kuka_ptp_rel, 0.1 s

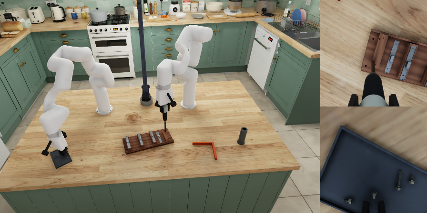R joints -16 20 -7 125 4 36 5, 507 -516 40, -1 1 -100, -50 -86 0, 9. L joints 41 -17 -7 135 -3 61 65, 382 119 223, 3 1 -100, 48 -88 1, 34. Camera 1444 44 1028, -80 4 -60, 7 100 -3

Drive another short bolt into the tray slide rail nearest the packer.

R: GRIP(9.3)
L: GRIP(0.2)
